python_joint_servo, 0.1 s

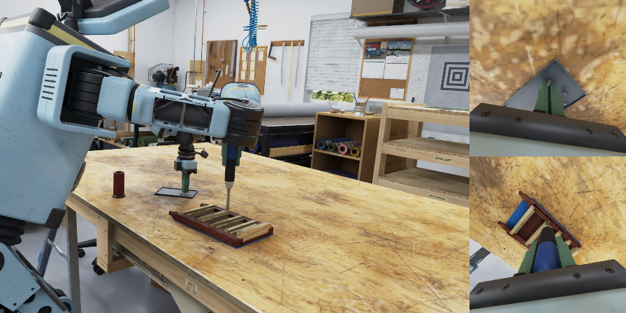R joints 104 42 -74 100 -97 100 -4, 517 -216 192, 0 0 -100, 87 -49 0, 32. L joints 110 14 -115 69 96 -64 -140, 571 97 17, 0 1 -100, -26 -97 -1, 2. Torso joints 423. Base. Camera -310 -1119 447, 67 72 -19, 74 -67 6
right.servo_j([1.808, 0.725, -1.290, 1.737, -1.693, 1.743, -0.075])
right.gripper.move(0.032)
left.servo_j([1.926, 0.242, -2.008, 1.199, 1.668, -1.119, -2.447])
left.gripper.move(0.002)
torso.move(0.423)
base.move(0.000, 0.000, 0.000)

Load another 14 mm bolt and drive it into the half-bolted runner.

right.servo_j([1.809, 0.726, -1.289, 1.743, -1.690, 1.746, -0.071])
right.gripper.move(0.000)
left.servo_j([1.952, 0.263, -2.003, 1.255, 1.650, -1.112, -2.413])
left.gripper.move(0.003)
